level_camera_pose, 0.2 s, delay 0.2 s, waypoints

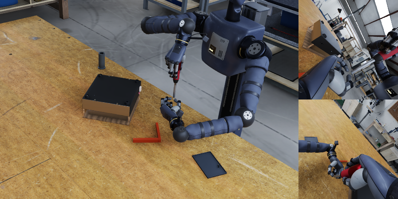R 182 854 1529, 4 100 8, -50 9 -86, 22, tips 16 29 124, 23 66 125, 6 66 124, -10 43 56, -22 42 51. L 183 996 1536, 37 -17 91, 93 0 -38, 3, tips 18 -34 107, 18 -60 108, 6 -44 71, -10 -40 63, -21 -40 56. Base. Camera 1152, 4 55 84, 100 -6 0
R546714632504600508450509414022t500500500i500500500m500500500r500500500l500500500 L546749634537483591593500462003t500500500i500500500m500500500r500500500l500500500 B500500500

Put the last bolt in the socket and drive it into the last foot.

R545709634504600508450509414008t502519494i499491498m500493498 L545749632537483591593500462003m500500503r500500502l500500502
